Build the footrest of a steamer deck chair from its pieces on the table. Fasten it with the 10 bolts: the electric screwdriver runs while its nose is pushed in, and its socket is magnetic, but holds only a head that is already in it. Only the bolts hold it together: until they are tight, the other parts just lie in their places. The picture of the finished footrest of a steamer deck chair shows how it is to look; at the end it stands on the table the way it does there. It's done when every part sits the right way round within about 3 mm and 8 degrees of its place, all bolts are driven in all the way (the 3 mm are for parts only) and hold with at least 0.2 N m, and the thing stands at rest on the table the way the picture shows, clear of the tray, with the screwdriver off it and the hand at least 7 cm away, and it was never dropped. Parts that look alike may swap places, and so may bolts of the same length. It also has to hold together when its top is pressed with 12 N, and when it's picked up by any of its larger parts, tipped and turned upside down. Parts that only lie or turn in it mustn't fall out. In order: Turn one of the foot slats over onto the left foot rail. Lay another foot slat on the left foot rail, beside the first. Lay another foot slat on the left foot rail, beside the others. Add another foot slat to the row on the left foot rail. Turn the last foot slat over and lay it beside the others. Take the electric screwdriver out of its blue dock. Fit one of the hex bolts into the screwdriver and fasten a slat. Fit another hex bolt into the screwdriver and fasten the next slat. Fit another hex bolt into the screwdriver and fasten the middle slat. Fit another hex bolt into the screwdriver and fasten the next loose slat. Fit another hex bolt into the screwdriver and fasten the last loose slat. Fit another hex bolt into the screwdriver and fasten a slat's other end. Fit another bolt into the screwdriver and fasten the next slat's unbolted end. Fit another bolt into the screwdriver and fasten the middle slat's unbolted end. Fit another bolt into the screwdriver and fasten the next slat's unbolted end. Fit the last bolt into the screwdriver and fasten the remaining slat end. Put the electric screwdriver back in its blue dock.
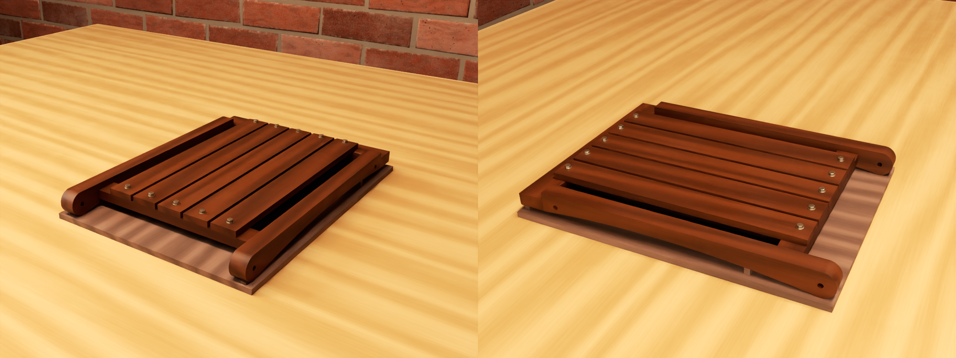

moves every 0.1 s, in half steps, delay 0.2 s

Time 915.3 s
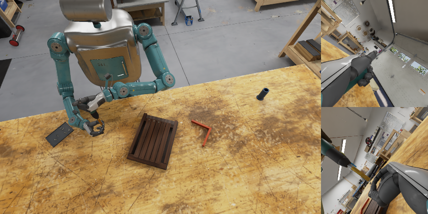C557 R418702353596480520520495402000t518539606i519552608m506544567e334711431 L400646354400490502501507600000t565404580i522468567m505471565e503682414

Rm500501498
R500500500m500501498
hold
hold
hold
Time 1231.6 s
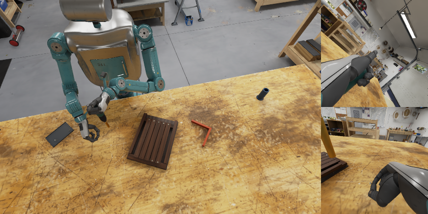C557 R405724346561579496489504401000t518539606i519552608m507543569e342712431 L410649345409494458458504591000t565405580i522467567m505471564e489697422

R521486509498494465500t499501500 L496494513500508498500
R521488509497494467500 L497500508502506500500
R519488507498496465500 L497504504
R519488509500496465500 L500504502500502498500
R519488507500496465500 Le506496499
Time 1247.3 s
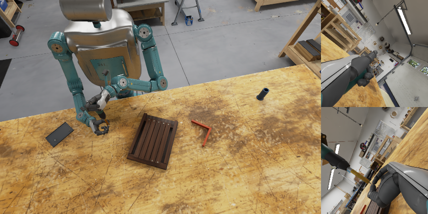C557 R425704354597479508508499400001t519535607i519557608m507544567e347715439 L409649349406494465465503594000t565405580i522467567m505471563e492696422

Rm500500504
hold
hold
hold
hold
hold
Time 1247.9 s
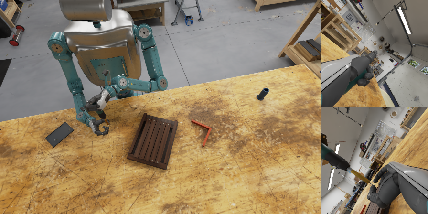C557 R425704354597479508508499400003t518534607i519560608m507544574e347715439 L409649349406495465465503594000t565405580i522467567m505471563e492696422

hold
hold
hold
hold
hold
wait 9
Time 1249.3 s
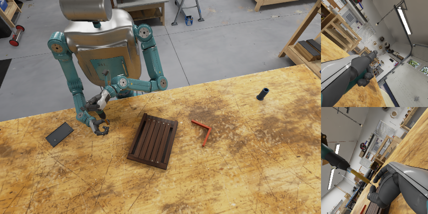C557 R425704354597479508508499400003t518534607i519560608m507544574e347715439 L409649349406495465465503594000t565405580i522467567m505471563e492696422

hold
hold
hold
hold
hold
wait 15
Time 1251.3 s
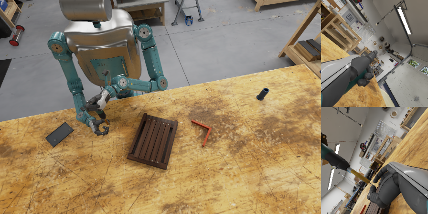C557 R425704354597479508508499400003t518534607i519560608m507544574e347715439 L409649349406495465465503594000t565405580i522467567m505471563e492696422

hold
hold
hold
hold
hold
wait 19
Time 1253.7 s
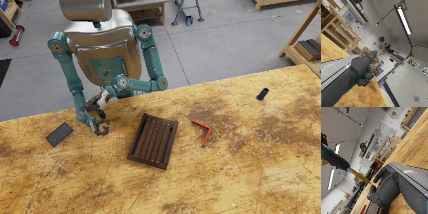C557 R425704354597479508508499400003t518534607i519560608m507544574e347715439 L409649349406495465465503594000t565405580i522467567m505471563e492696422

hold
hold
hold
hold
hold
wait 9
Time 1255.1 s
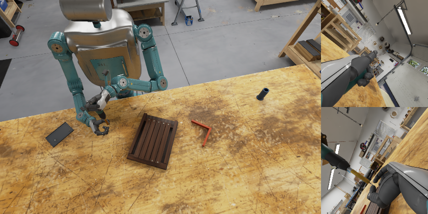C557 R425704354597479508508499400003t518534607i519560608m507544574e347715439 L409649349406495465465503594000t565405580i522467567m505471563e492696422

hold
hold
hold
hold
hold
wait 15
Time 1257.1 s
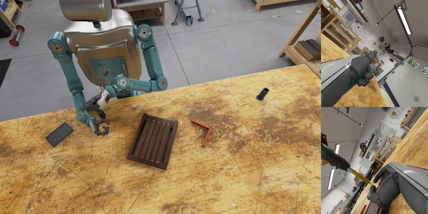C557 R425704354597479508508499400003t518534607i519560608m507544574e347715439 L409649349406495465465503594000t565405580i522467567m505471563e492696422

hold
hold
hold
hold
hold
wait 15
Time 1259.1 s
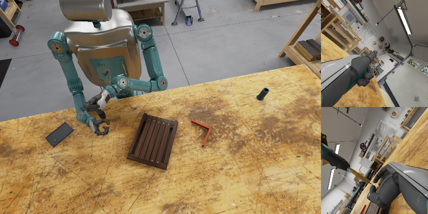C557 R425704354597479508508499400003t518534607i519560608m507544574e347715439 L409649349406495465465503594000t565405580i522467567m505471563e492696422

hold
hold
hold
hold
hold
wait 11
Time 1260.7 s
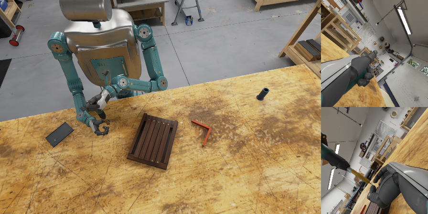C557 R425704354597479508508499400003t518534607i519560608m507544574e347715439 L409649349406495465465503594000t565405580i522467567m505471563e492696422

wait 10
R498502500 L500496500
R494504499 L500492500500498498500
R489508502500498502500 L502486498498496498500e502492490
R487514508497496508500 L507480495499494496500
R491520515495492517500 L513478492499488492500
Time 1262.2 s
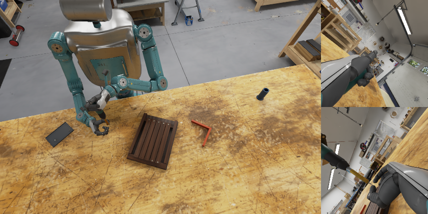C557 R424705354597479509509499400003t518534607i519560608m507544574e346715439 L409648348407495464464503593000t565405580i522467567m505471563e492695421

R504522527493484529500 L520480487496482487500
R512522536495480542500 L525484482494478485500
R513524534498482550500 L528488478494476485500
R505520529501488555500 L528488480496476485500e498490488
R493518519504494551500 L530492479496478487500e507484485
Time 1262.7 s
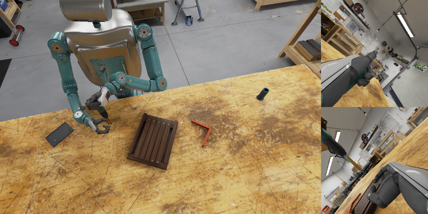C557 R425711361598504521521499402003t518534607i519560608m507544574e330710432 L414643345413501451452511587000t565405580i522467567m505471563e491693418

R483516507508502548500 L530494477496478489500e515478484
R470516499512510551500 L535498473496476489500
R455514491516518553500 L539500472494476489500e507490493
R439516486518526552500 L546504465494476489500
R430516482518532552500 L551508460495476491500
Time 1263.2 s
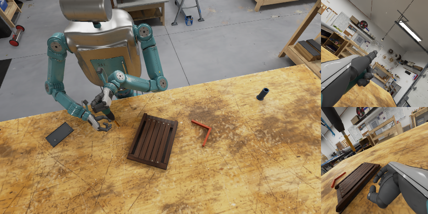C557 R420718364586546523517516403003t518534607i519560608m507544574e321703425 L423642337425506434436520574000t565405580i522467567m505471563e493690415

R422516483517536547500 L554514458495476493500
R415514486517538545500 L554520458494478497500
R412514492516542541500 L556526456496482499500
R410514495516546539500 L556530456497486504500
R409516499514548537500 L556532456499488506500
